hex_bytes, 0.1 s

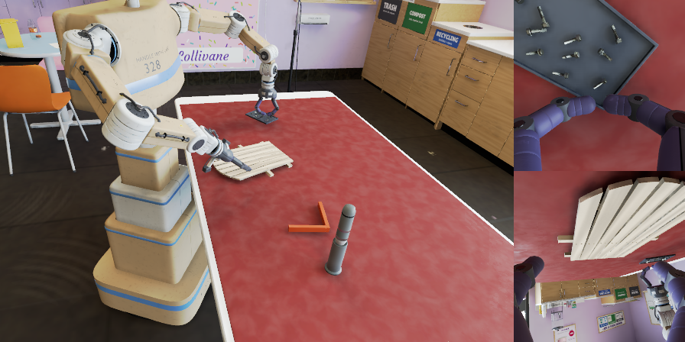R -36 652 1044, 42 65 64, -73 -18 66, 110, tips 0 -64 146, 0 63 147. L 93 725 1591, 3 100 -5, 99 -4 -11, 6, tips 0 12 130, 0 -11 131. Base. Camera 758, 3 56 83, 100 -6 0

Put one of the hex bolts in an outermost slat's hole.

80080080080080080020C80080080080080080081280B7FF819809A19F23800800800800800800800800800
